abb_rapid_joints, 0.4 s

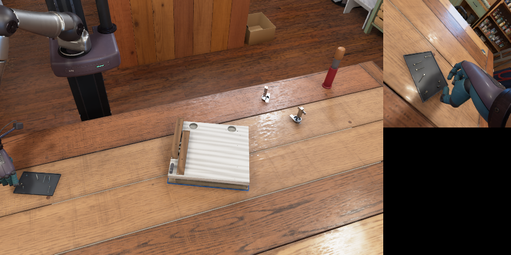R joints 36 58 -10 89 -103 -36 62, 519 -296 45, -4 -1 -100, 97 22 -4, 10, tips 17 29 105, 18 65 107, 6 43 73, -10 40 65, -22 39 58. Torso joints 706. Base. Camera 1367 98 1087, -64 21 -74, 30 95 1
MoveAbsJ [35.6,58.1,-10.3,88.7,-102.9,-36.4,62.0], vmax, fine, tool0;
g_MoveTo 10.1;
Set_thumb [17.2,29.1,105.4];
Set_index [17.7,65.2,106.5];
Set_middle [6.1,43.2,72.7];
Set_ring [-9.7,40.4,64.9];
Set_little [-21.6,39.0,58.4];
Set_torso [705.6];
Set_base [0.0,0.0,0.0];

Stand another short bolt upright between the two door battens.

MoveAbsJ [47.0,60.5,1.1,93.3,-72.4,-36.7,33.9], vmax, fine, tool0;
g_MoveTo 0.0;
Set_thumb [17.8,36.6,103.3];
Set_index [18.7,58.3,104.9];
Set_middle [6.1,43.1,70.3];
Set_ring [-9.6,40.3,62.5];
Set_little [-20.6,39.6,56.5];
Set_base [0.1,0.2,0.0];
